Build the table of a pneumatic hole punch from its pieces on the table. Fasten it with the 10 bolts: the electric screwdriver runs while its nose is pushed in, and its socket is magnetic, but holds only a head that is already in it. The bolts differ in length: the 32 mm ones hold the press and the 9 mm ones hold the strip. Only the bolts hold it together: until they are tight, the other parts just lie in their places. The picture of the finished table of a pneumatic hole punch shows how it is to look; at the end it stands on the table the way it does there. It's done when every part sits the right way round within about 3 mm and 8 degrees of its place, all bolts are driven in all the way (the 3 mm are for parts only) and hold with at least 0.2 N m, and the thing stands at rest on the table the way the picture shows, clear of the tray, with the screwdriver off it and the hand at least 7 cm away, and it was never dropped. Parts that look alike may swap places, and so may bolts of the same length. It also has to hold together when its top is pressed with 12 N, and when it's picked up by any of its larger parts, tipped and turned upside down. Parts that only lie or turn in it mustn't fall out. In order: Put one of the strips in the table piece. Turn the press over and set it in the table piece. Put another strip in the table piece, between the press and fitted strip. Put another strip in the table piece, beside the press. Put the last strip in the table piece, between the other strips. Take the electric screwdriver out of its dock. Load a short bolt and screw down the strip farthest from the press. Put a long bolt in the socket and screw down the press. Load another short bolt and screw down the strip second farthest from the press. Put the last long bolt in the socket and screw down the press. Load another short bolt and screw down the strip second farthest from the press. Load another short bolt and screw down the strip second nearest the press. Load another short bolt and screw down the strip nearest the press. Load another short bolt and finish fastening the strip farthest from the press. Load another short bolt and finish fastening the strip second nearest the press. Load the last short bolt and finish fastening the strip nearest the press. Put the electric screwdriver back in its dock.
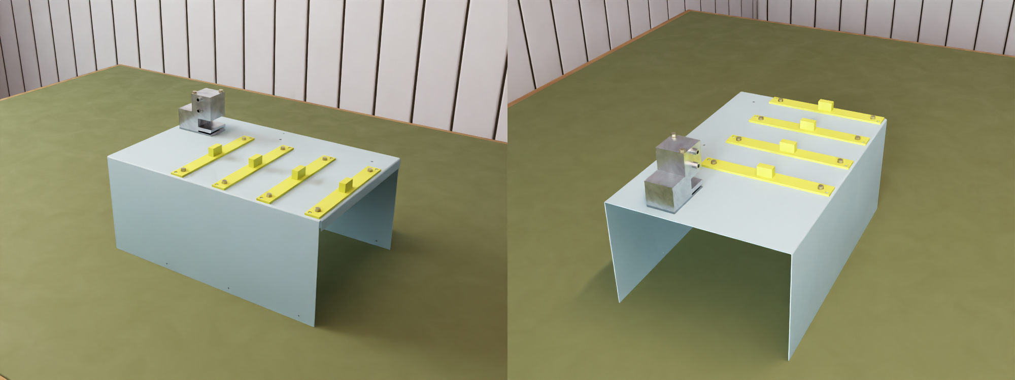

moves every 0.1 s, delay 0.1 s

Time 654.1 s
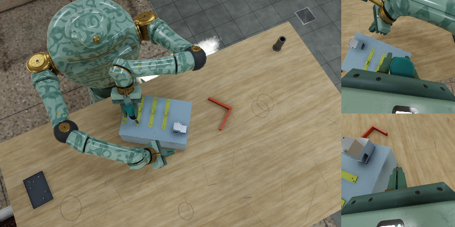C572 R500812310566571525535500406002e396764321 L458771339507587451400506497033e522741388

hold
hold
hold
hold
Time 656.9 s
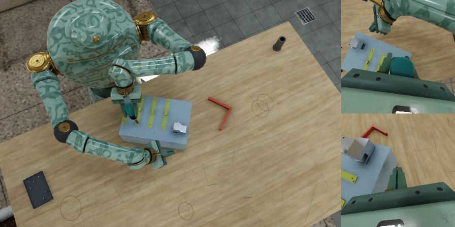C572 R500812310566571525535500406002e396764321 L458771340507587451400507497033e521740388

hold
hold
hold
hold
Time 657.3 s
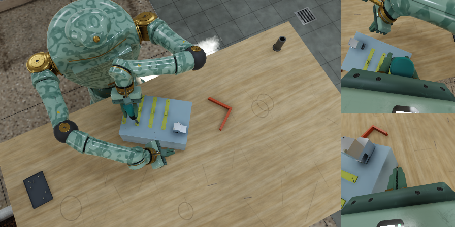C572 R500812310566571525535500406002e396764321 L458771340507587451400506497033e522740388

hold
L498503500
hold
L498502500
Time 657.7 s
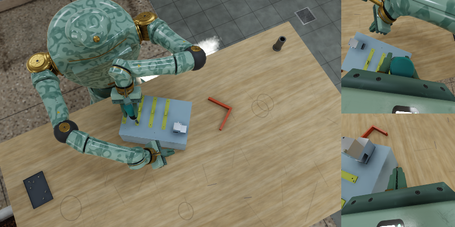C572 R500812310566571525535500406002e396764321 L458772339507587451400506497033e521741388

hold
hold
hold
hold
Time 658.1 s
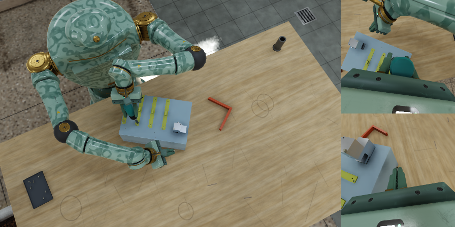C572 R500812310566571525535500406002e396764321 L458771339507587451400507497033e521740388

hold
hold
hold
hold
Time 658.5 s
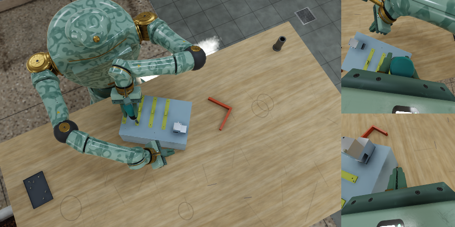C572 R500812310566571525535500406002e396764321 L458771339507587451400506497033e521741388

hold
hold
hold
L498502501
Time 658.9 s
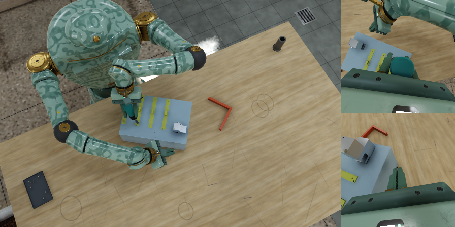C572 R500812310566571525535500406002e396764321 L458771339507587451400506498033e521740388

L499501501500499503500
L501499500500500505500
L501499500
L499499501
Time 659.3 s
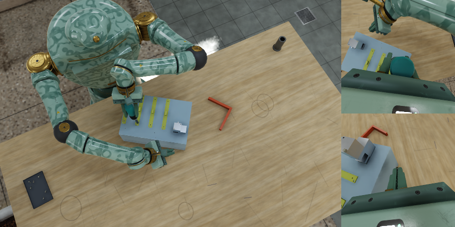C572 R500812310566571525535500406002e396764321 L459771339505587451400504498033e523741389

L498499501
hold
hold
hold
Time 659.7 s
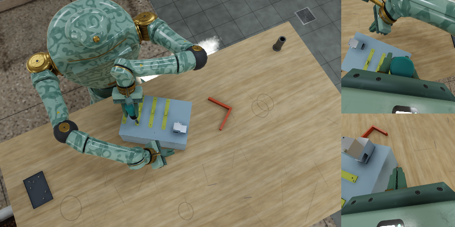C572 R500812310566571525535500406002e396764321 L459771339505587451400504497033e523741389

hold
hold
hold
hold
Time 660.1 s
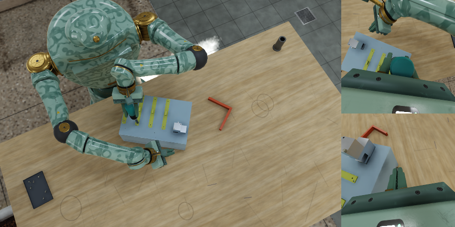C572 R500812310566571525535500406002e396764321 L459771339505587451400504498033e523741389

hold
L498501501
L498500501
hold
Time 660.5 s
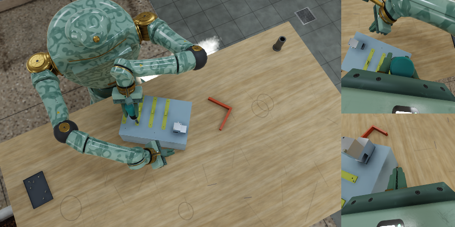C572 R500812310566571525535500406002e396764321 L459771339505587451400505497033e523741389

hold
hold
hold
hold
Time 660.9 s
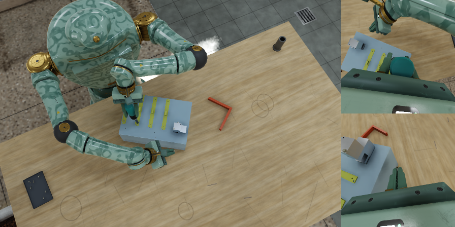C572 R500812310566571525535500406002e396764321 L459771339505587451400505497033e523741389

hold
L498501500
L499500501
hold
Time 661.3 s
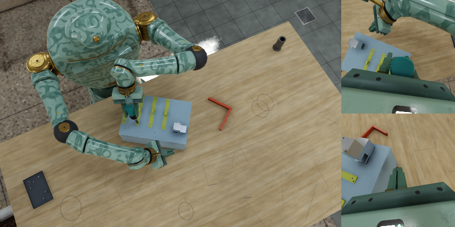C572 R500812310566571525535500406002e396764321 L459771339504587451400504498033e523741389

hold
hold
hold
hold
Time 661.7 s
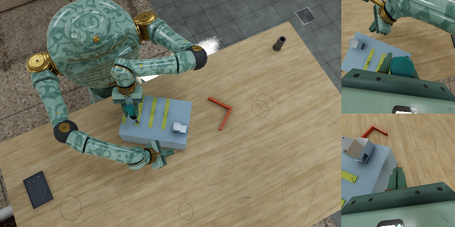C572 R500812310566571525535500406002e396764321 L459771339505587451400504497033e523741389

hold
hold
hold
R500498501
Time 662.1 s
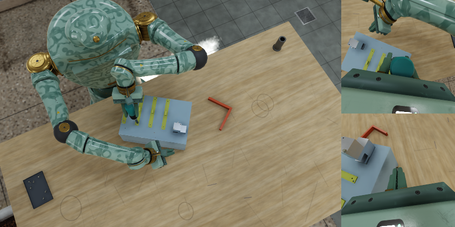C572 R500812310566571525535500406002e396764321 L459771339505587451400504497033e523741389

R500496501
R499492501
R499488501
R500484501
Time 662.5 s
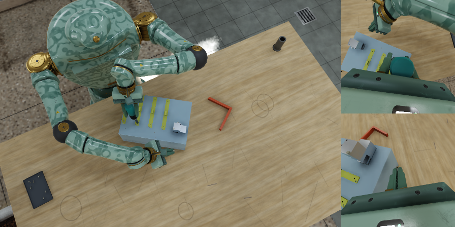C572 R500810310566571525535500406002e396763321 L459771339505587451400504498033e523741389

R500482501
R501486506
R502493513
R503498517
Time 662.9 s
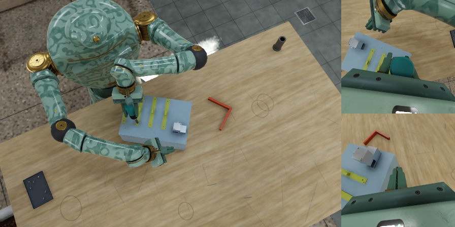C572 R500804312566571525535500406002e396759321 L459771339505587451400504497033e523741389

R502500519
R503499520
R504499520
R503501518
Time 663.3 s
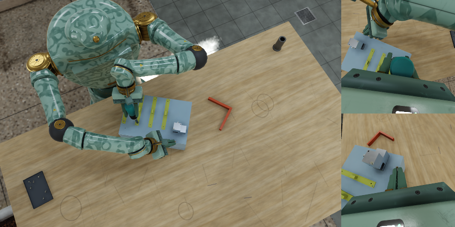C572 R502804320566571525535500406002e395757321 L459771339505587451400504497033e523741389

R502502514
R501503508
R500504504
R500505502
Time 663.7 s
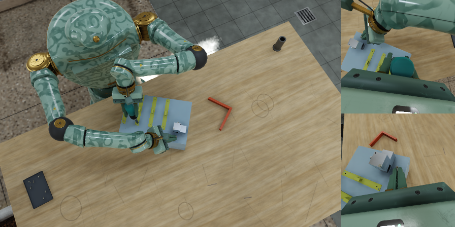C572 R503805324567570524535500406002e395755321 L459771339505587451400504498033e523741389

R500506502
hold
R499506501
hold
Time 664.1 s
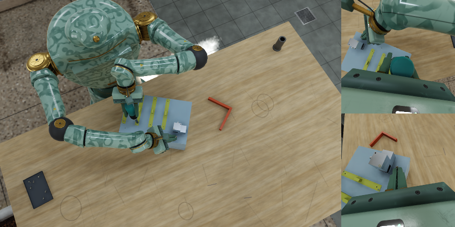C572 R503805324567570525535500406002e395756321 L459771339505587451400504497033e523741389

R499506501
hold
R499506501
L499500500
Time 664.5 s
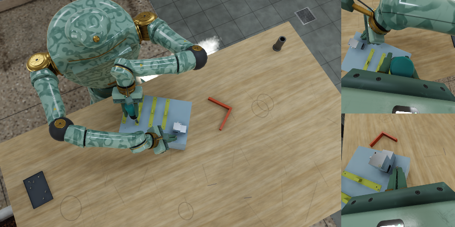C572 R503805324567570525535500406002e395756321 L459771340505587451400504498033e523741389

hold
hold
hold
hold
